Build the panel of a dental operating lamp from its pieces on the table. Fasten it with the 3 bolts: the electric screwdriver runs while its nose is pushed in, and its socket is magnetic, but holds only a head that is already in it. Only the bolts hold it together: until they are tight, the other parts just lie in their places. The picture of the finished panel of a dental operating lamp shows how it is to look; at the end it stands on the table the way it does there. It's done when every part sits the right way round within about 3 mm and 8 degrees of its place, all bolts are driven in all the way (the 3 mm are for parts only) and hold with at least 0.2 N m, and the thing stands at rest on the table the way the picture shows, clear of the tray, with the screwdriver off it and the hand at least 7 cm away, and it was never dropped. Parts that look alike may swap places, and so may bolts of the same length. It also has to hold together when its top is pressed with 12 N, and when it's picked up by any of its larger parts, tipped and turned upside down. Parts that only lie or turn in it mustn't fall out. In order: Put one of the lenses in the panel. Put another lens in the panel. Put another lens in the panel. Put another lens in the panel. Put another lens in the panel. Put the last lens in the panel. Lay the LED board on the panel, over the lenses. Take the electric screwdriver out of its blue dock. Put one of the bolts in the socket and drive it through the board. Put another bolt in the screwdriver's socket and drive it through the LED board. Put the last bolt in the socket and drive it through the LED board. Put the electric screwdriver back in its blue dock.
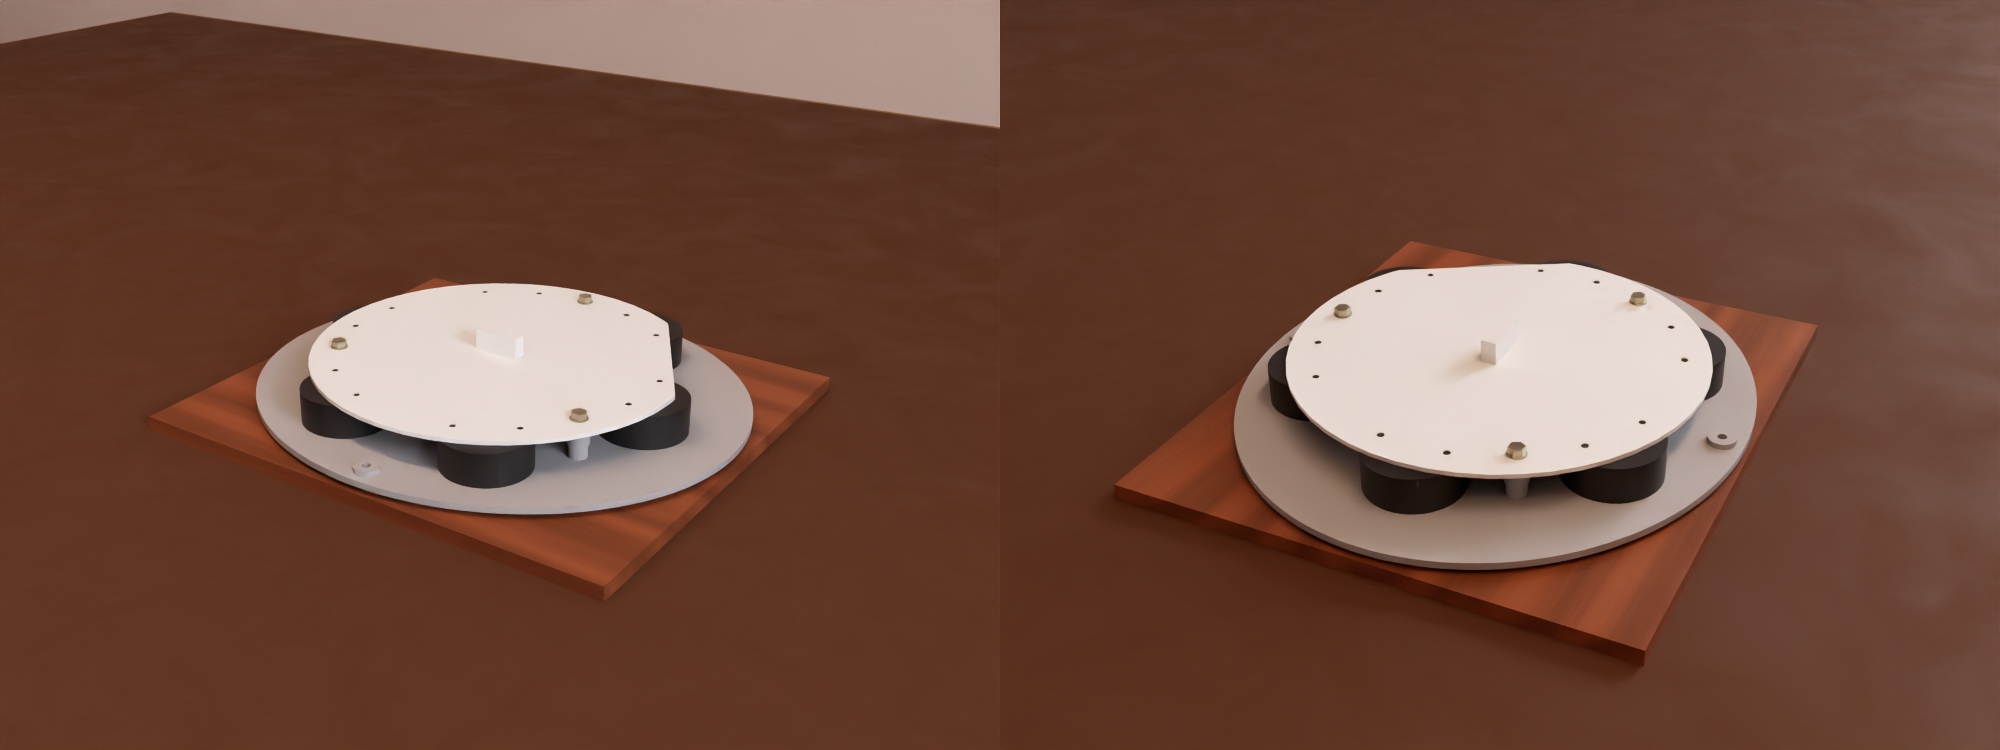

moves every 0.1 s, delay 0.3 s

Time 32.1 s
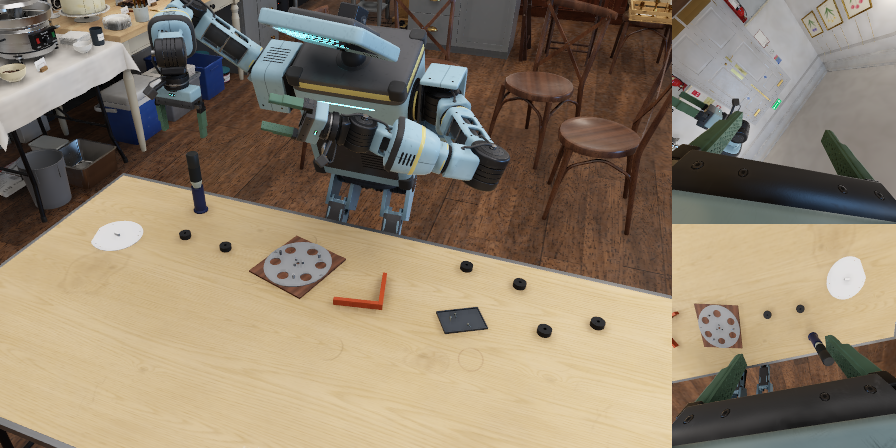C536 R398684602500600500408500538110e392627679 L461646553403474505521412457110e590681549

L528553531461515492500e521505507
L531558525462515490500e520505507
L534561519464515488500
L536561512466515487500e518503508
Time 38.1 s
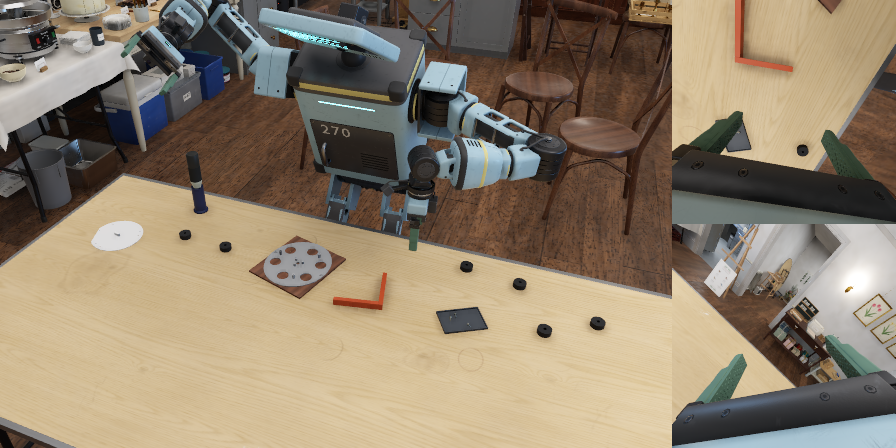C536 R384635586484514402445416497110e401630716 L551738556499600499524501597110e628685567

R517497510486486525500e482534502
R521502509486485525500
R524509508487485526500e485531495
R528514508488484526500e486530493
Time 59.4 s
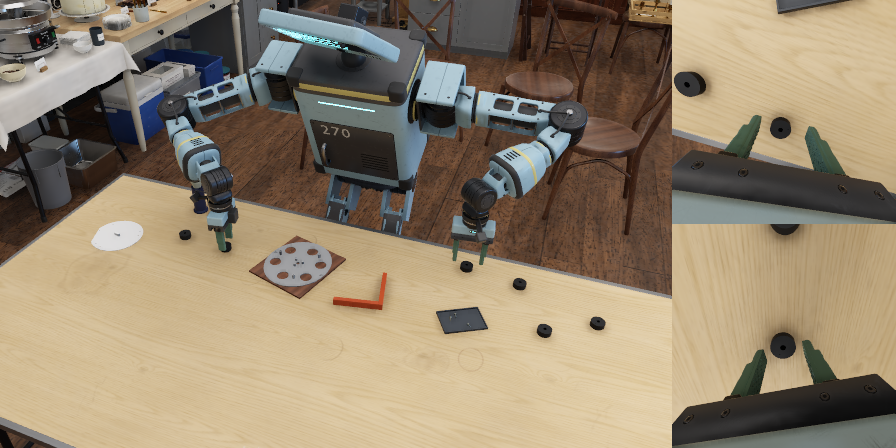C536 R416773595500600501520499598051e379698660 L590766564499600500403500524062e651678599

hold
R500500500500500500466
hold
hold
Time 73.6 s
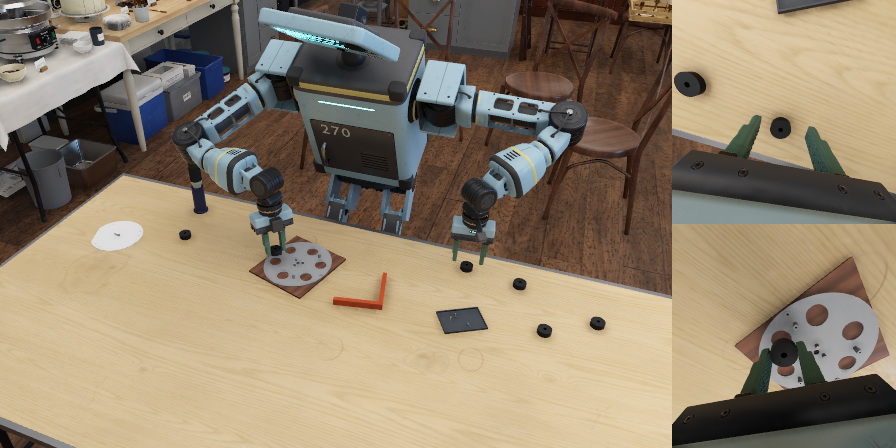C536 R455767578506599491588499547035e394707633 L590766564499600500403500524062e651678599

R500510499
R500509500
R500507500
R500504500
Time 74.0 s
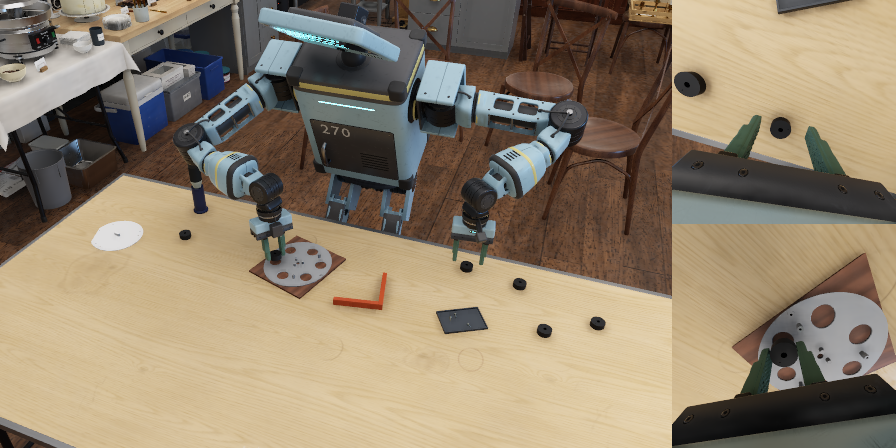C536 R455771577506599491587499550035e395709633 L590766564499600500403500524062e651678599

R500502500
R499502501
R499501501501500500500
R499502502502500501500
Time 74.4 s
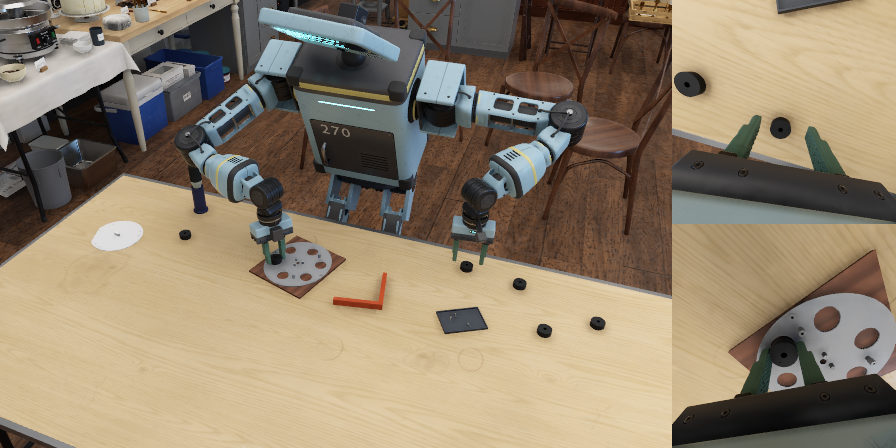C536 R455774577506599491587499550035e395710633 L590766564499600500403500524062e651678599

R499502502503500502500
R499502501504500502500
R499502501505500503500
R500502500505500503500
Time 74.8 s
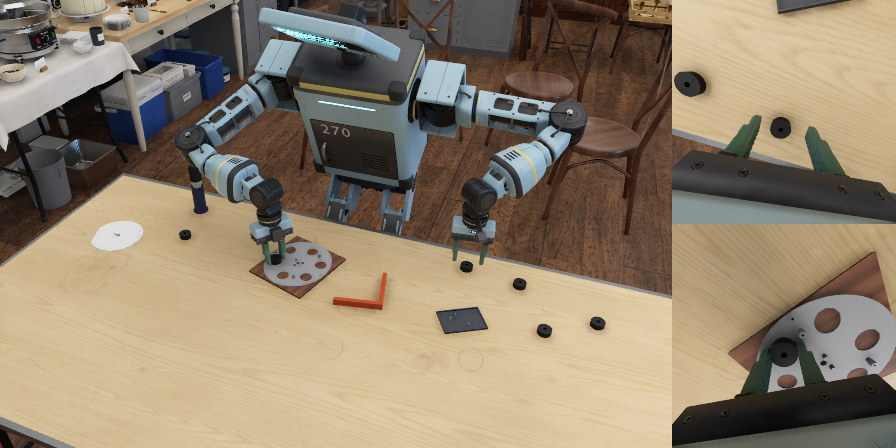C536 R455774577505600492587499550035e395711633 L590766564499600500403500524062e651678599

R501502500504500503500
hold
hold
hold
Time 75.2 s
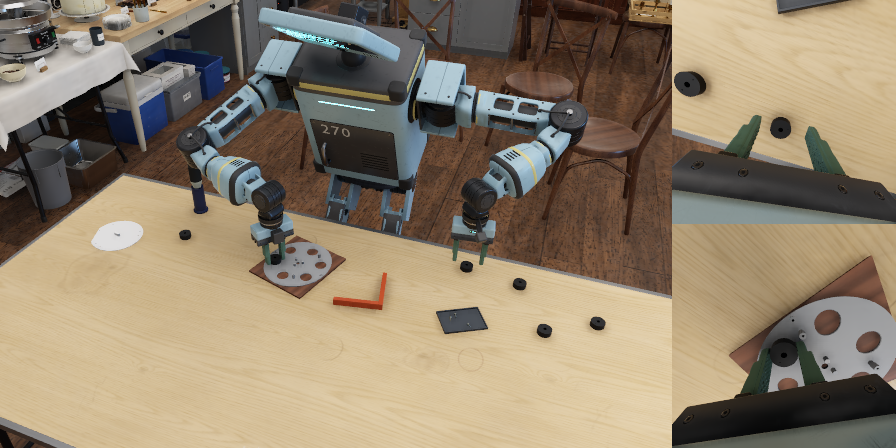C536 R454774577502600499587499550035e397710630 L590766564499600500403500524062e651678599

R500501500
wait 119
R500501500500500500515 L500500500500501500497
R500501499500500500510 L501502503500504500507
L502506506500509500490
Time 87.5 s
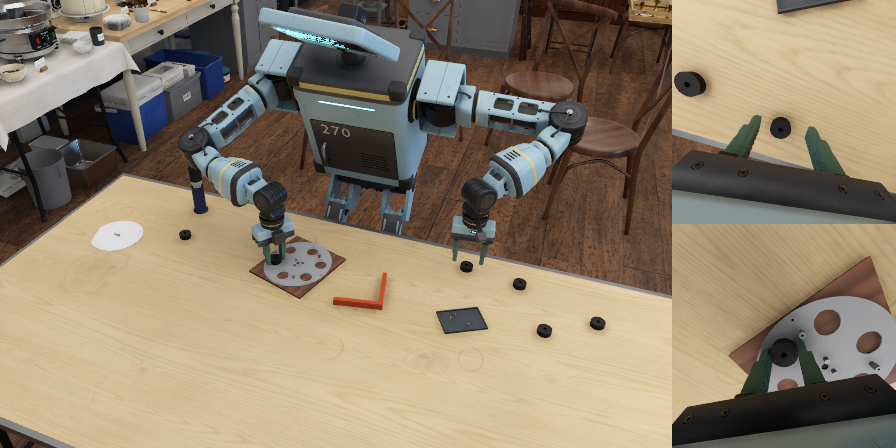C536 R455775577500600501587500550035e398710629 L590766564499600500403500524062e651678599

R501499500 L502511510500515500493
R501498500 L503515512500519500500
R500495499 L503518509500514500496
R500492499 L501520507
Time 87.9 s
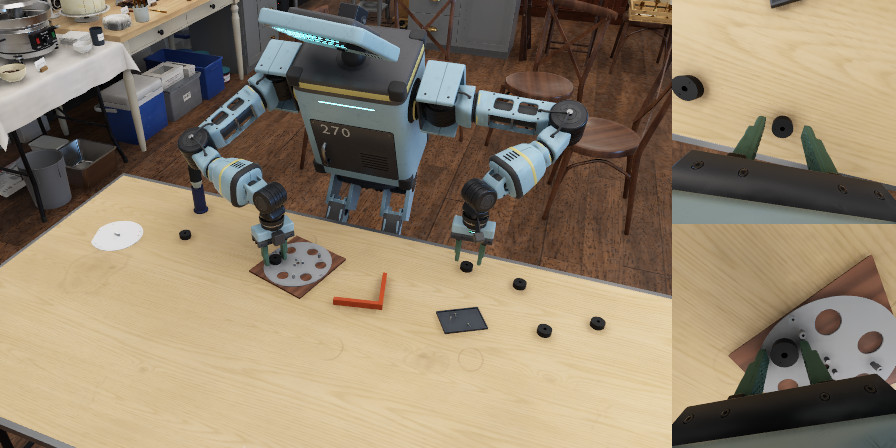C536 R455775577500600501587500550045e398710629 L591768566500600500406500534050e652678599

R500486500 L501514503
R500480500 L501505501500500500472
R500482500
R500488500
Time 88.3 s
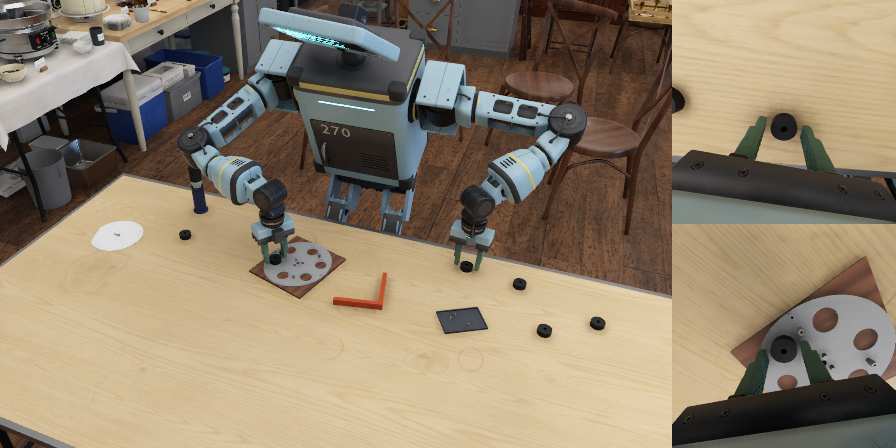C536 R455772577500600500587499550045e398709629 L592775570500600500413500549048e651679598

hold
R500499499
R500500500
hold
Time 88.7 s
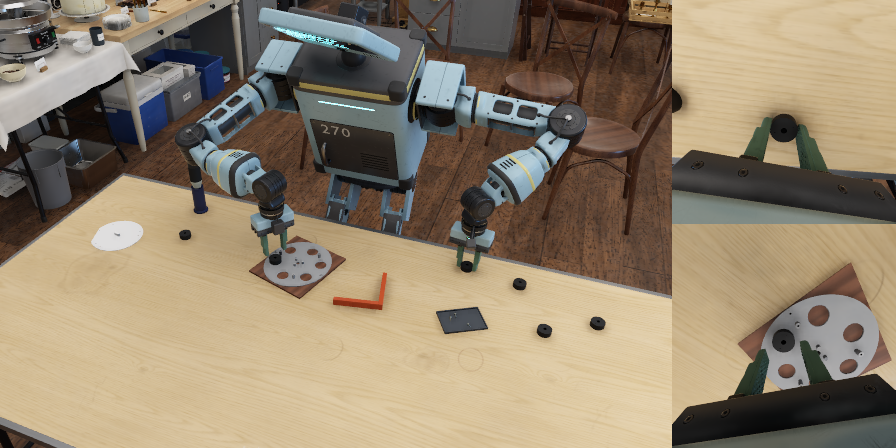C536 R455765577500600500587500550045e397706628 L592776570500600500413500549035e651680598

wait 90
R499500500500500500504 L500499500
R494500503500497500500 L500494500
R488499507500492500500 L498488500500501500500
R478498512500484500500 L492478499500502500500
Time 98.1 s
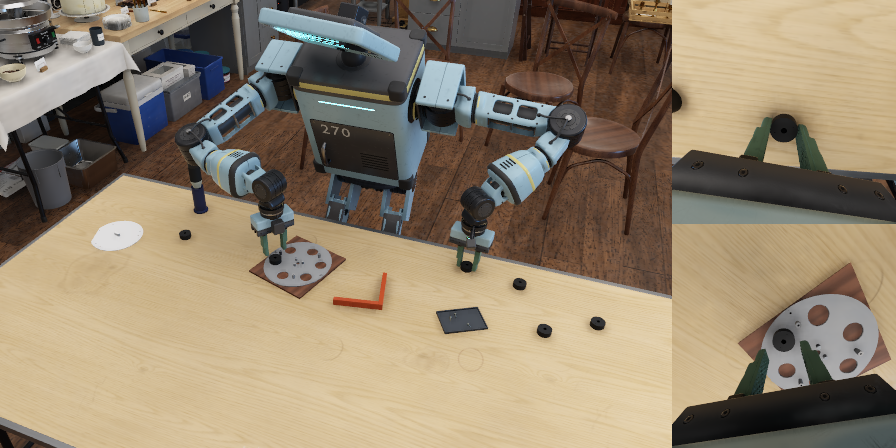C536 R455765577500600501587500550045e397706628 L592776570500600500413500549034e651680598

R469497517500478500500e477486524 L483472497500504501500
R462497520500474499500 L468480496500505501500
R458498520500471500504 L456492496499507501500
R457499521500470500500 L451498496499508501500
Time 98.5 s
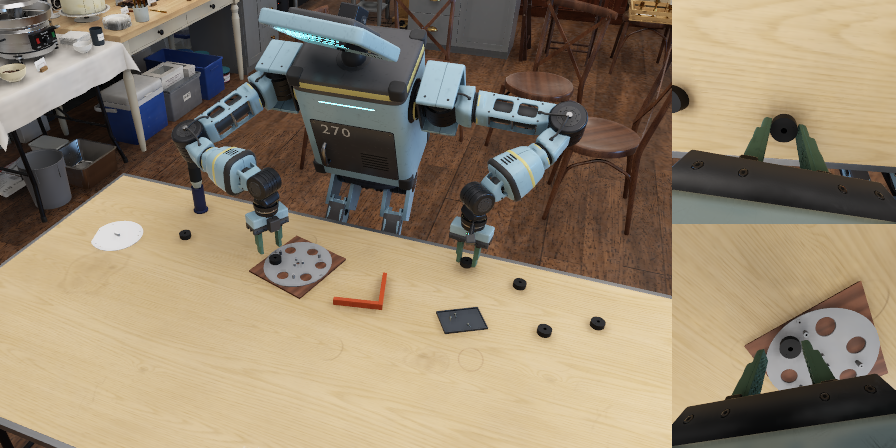C536 R449765580500600500579500561049e393705632 L590770569499600500413500550034e652678599

R457498521501470500500 L450499496500507501500e471524457
R457497522501470500500 L450499497500507501500
R456497522500470500504 L451499496499507501500
R456498523500470500500 L451501496499507501500
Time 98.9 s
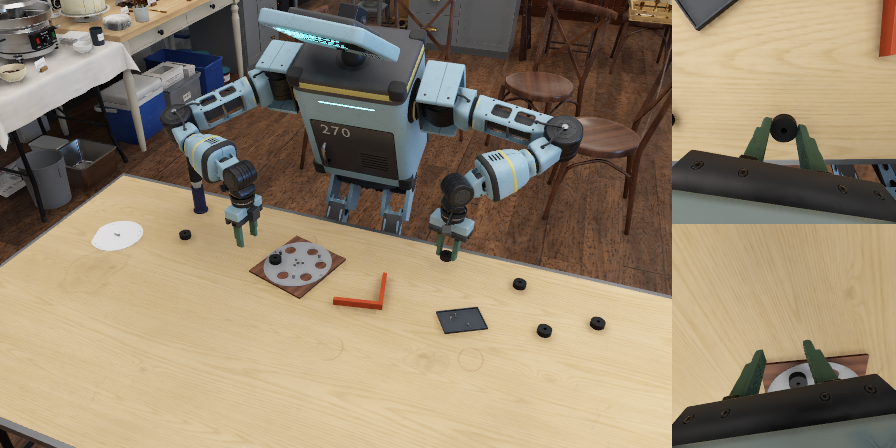C536 R429764591501600500542500591053e381697652 L570765568497600499420498559034e642689583

R457497522500470500503 L451500496499507501500e458517466
R458497522500469500500 L451500496499507501500
R459498522500469500500 L451499496499507501500
R463500520500468501500 L450500496499507502500
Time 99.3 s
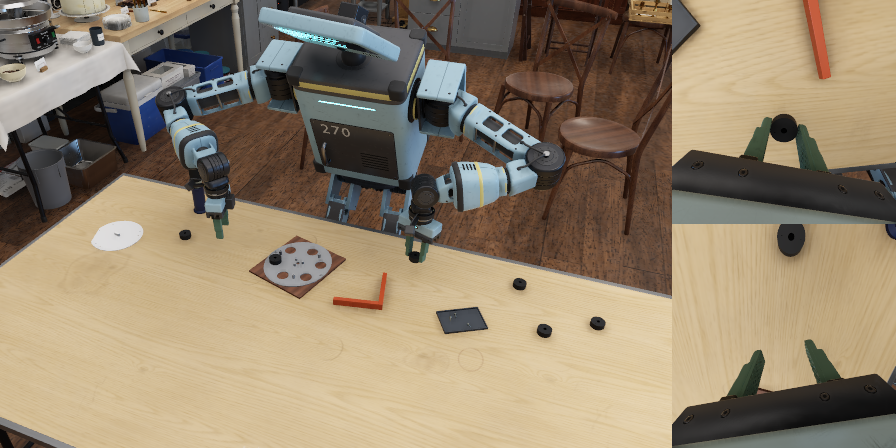C536 R413763599500600500503500600057e376692666 L551765567496600499426498567034e629696570

R467502517500469501500 L450500495499507502500
R473506514501476500500 L450500496499508501500e451506482
R480509511501484500505 L451499497499508501500
R489508507500491500500 L452498497499507501500
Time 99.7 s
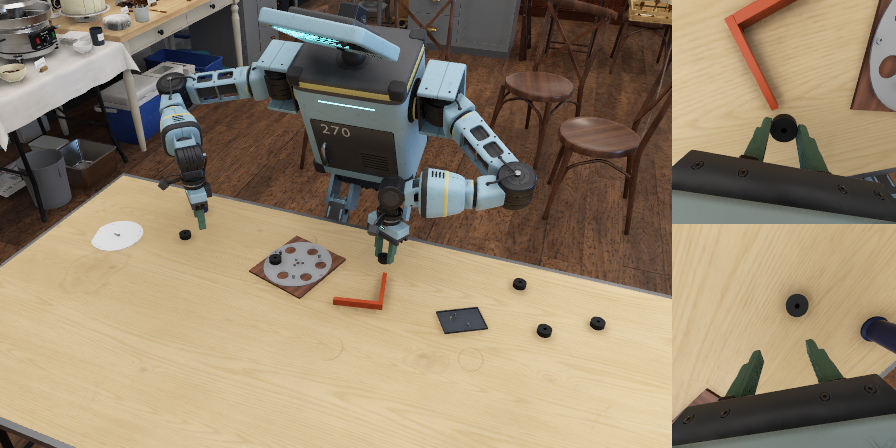C536 R395762609500600500457500590060e375688681 L529765566495600498433498574034e609702559

R496505503500496500500 L452498497499507501500
R500502501500499500497 L451499496499507501500
R500501500 L450500495499507502500
L450500495499507502500
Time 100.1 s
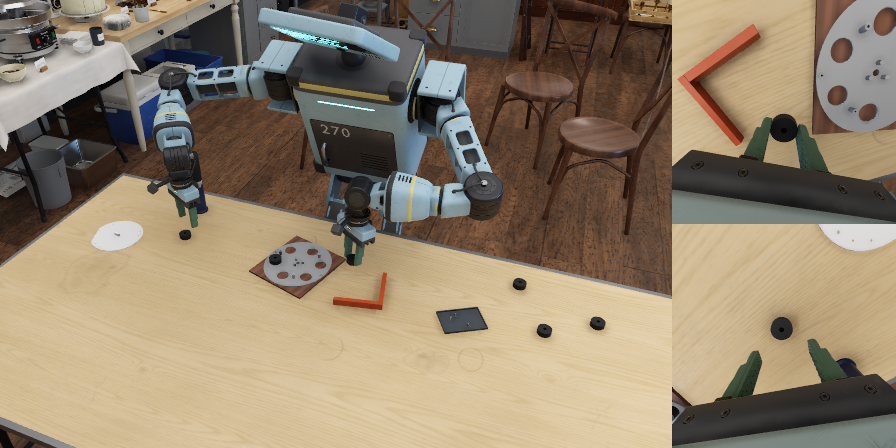C536 R386765614500600500434500575065e375687687 L504764564493600498443498582034e582705552

L451501495498507501500
L452501496498508501500
L454502497499508502500
L463504497499506502500
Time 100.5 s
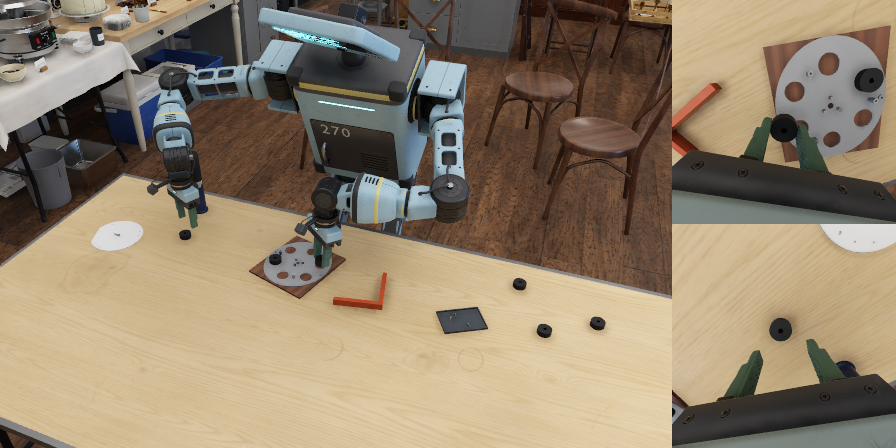C536 R386766615500600500434500575062e375687687 L485764563492600498452498587034e566706552

L474506498499504501500
L483509498499503501500
L488511498
L493508499
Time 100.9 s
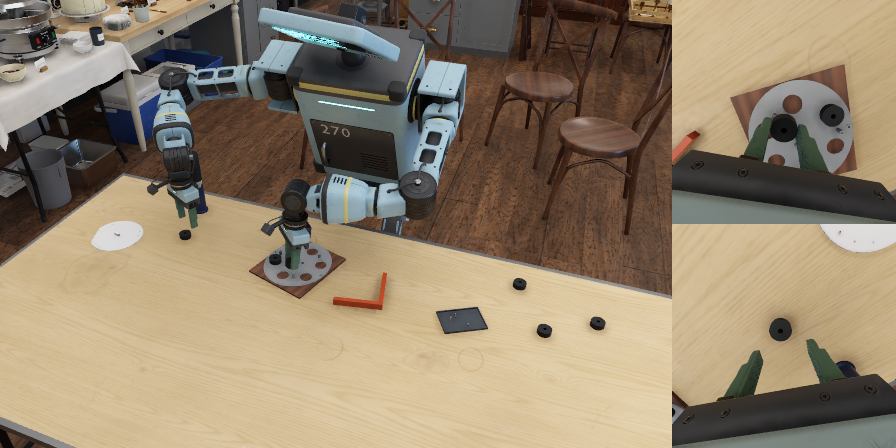C536 R386766615500600500434500575062e375687687 L464766562490599497462499593034e546706557

L498504500
hold
hold
hold
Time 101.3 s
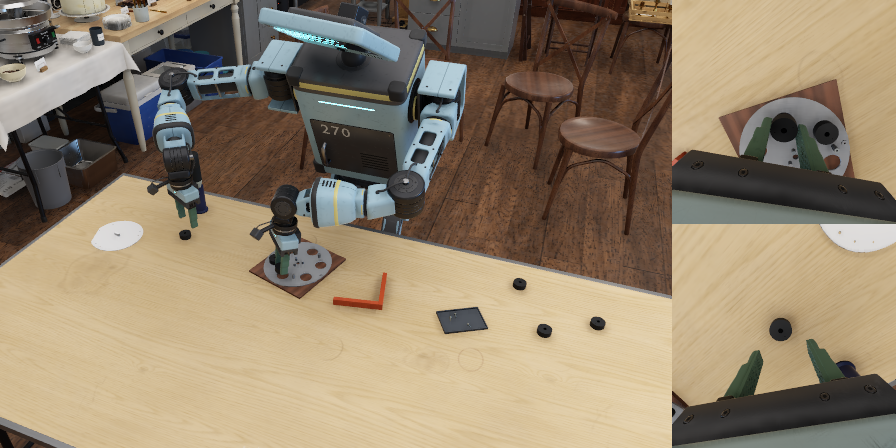C536 R386766615500600500434500575062e375687687 L460769561489599497464499593034e542707559

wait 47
L500502500
L501505500500499499500
L501507501
L500507500
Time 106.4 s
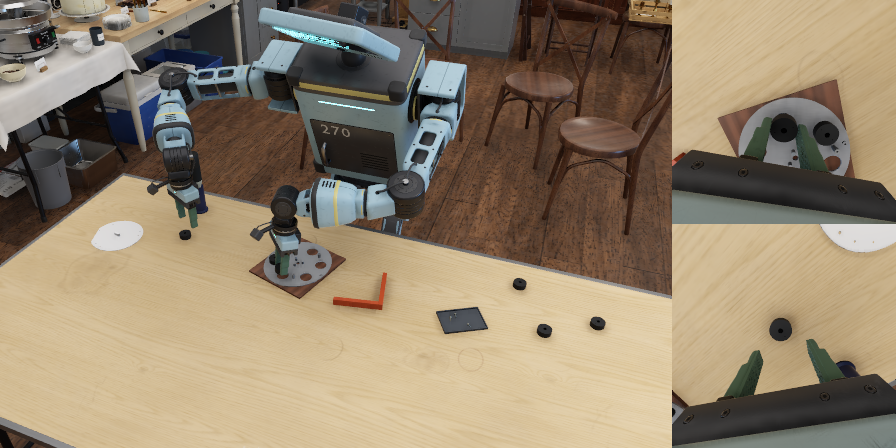C536 R386766615500600500434500575062e375687687 L460769562489599497464499593034e543707559

L499506499
L500504500
L501503501
hold
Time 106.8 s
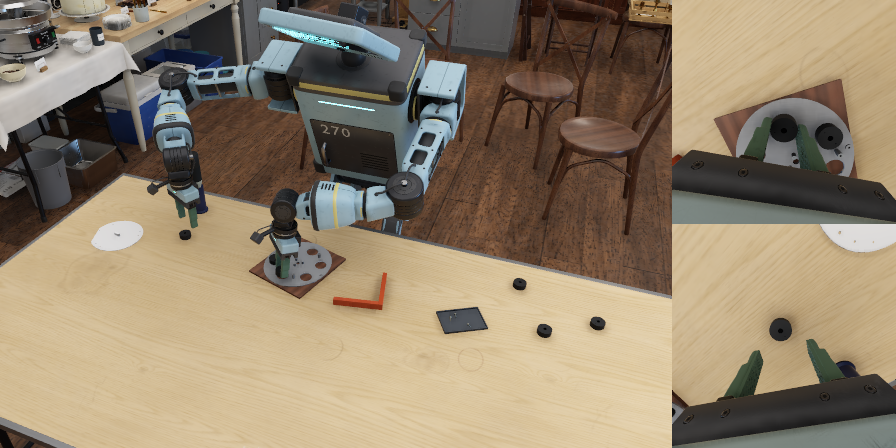C536 R386766615500600500434500575062e375687687 L460772562490599497463500593034e542708560

L502501500
L502501501500500499500
L502501501501500498500
L501501500502500496500
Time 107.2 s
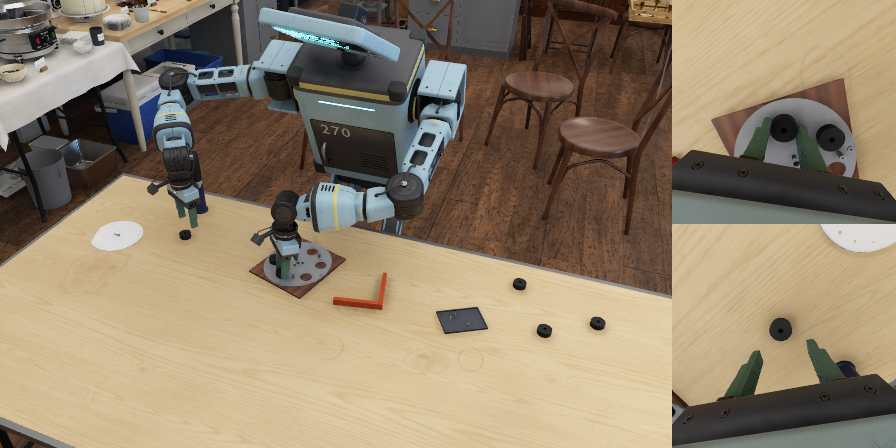C536 R386766615500600500434500575062e375687687 L460773562490599496463500593034e542709560

L501501500502500495500
L500501500502500494500
L500501500502500495500
hold
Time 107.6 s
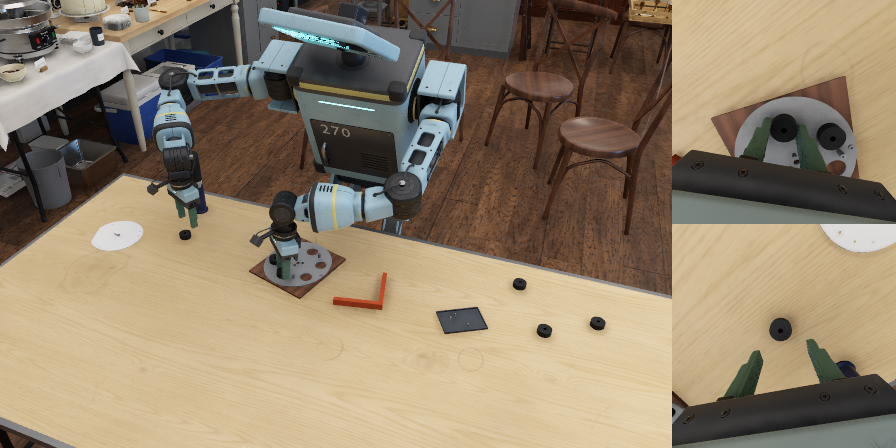C536 R386766615500600500434500575062e375687687 L461774562494600498463499593034e541709560

hold
hold
hold
hold
hold
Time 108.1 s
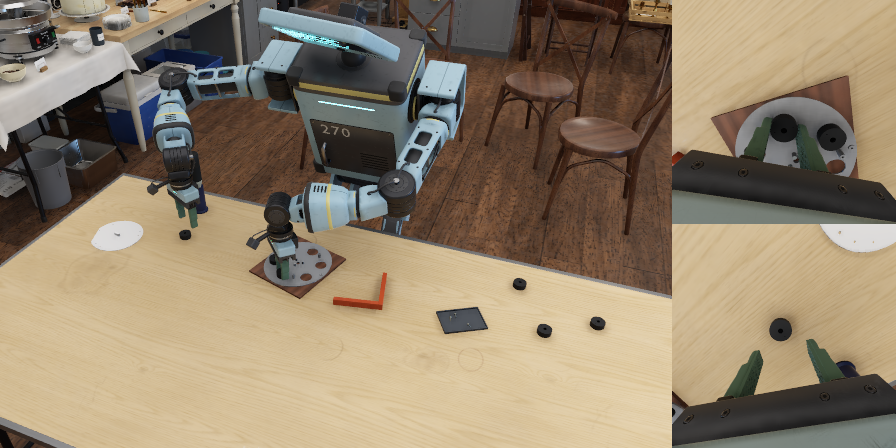C536 R386766615500600500434500575062e375687687 L461774562499600500463500593034e538708562

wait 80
R500500500500500500503 L500500500500500500514
R500501499500497500500 L500500500500500500510
R499502498500492500491
R497505496500484500500
R495509495500475500494 L500499500
R495511495500472500500e500501492 L500496500
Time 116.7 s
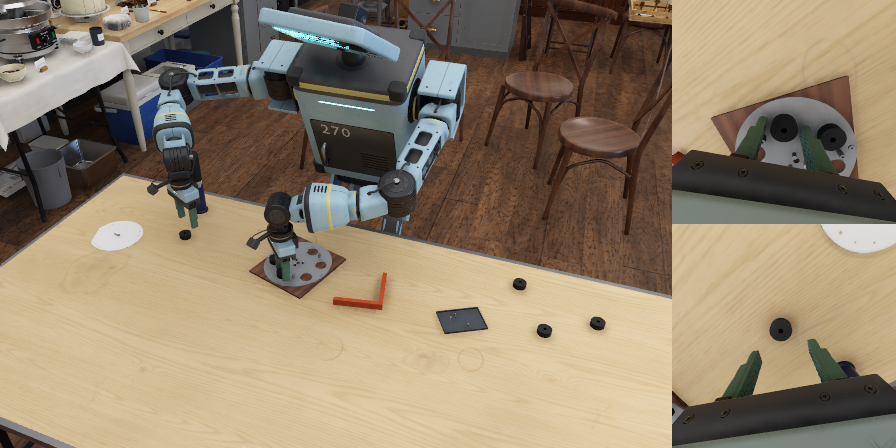C536 R386766614500600500431500573065e375687687 L461774562499600500463500593045e538708562

R496511496500473500496 L500493500
R496513497500481501500 L500487501
R497519498500492500500 L500482501
R498515498 L500481500
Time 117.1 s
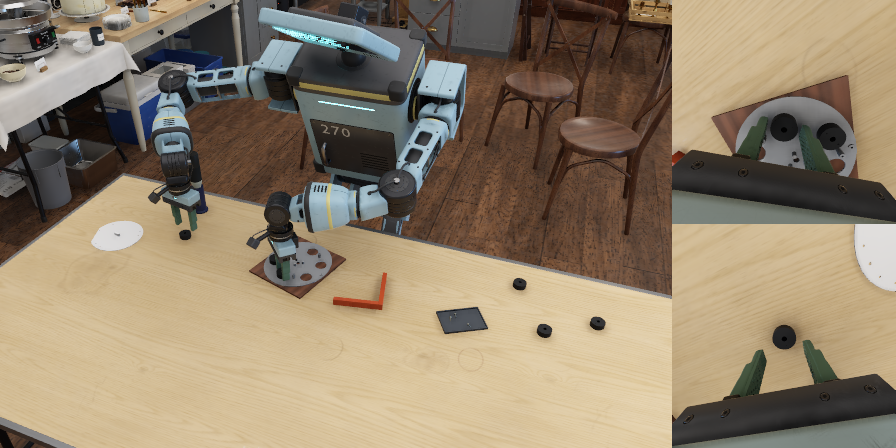C536 R384769613500600501412500548052e375688684 L461773562499600500463500593044e538708562

R499508498500500500472 L500486500
L500492500
hold
hold
